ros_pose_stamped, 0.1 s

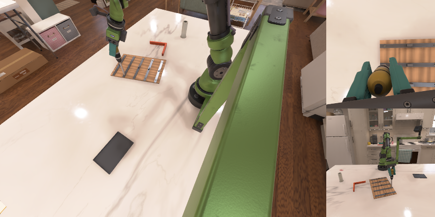R 486 88 171, 36 18 -91, 43 -90 -1, 33. Camera 12 442 530, 24 -44 -87, -88 -48 0
pose: {position: {x: 0.4863, y: 0.0877, z: 0.1711}, orientation: {x: -0.954, y: -0.214, z: -0.202, w: 0.049}}
gripper: {position: 0.0327}

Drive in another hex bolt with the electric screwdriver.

pose: {position: {x: 0.4869, y: 0.0880, z: 0.1678}, orientation: {x: -0.954, y: -0.214, z: -0.203, w: 0.049}}
gripper: {position: 0.0225}
